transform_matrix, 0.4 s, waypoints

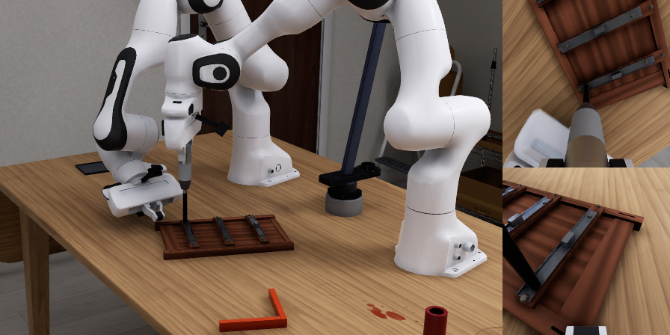R 489 -146 38, -8 85 -52, 100 9 0, 0. L 435 -100 206, -1 1 -100, 71 71 0, 32. Camera 1359 1529 774, -54 -78 -31, -83 56 2
right matrix: -0.046 0.996 -0.079 0.489 0.523 0.092 0.847 -0.146 0.851 -0.002 -0.525 0.038; gripper: 0.000
left matrix: -0.706 0.708 -0.007 0.435 0.708 0.706 0.005 -0.100 0.009 -0.001 -1.000 0.206; gripper: 0.032

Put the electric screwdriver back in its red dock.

right matrix: -0.046 0.996 -0.079 0.489 0.523 0.091 0.847 -0.146 0.851 -0.002 -0.525 0.034
left matrix: -0.705 0.709 -0.008 0.435 0.709 0.705 0.007 -0.100 0.011 -0.001 -1.000 0.206; gripper: 0.000
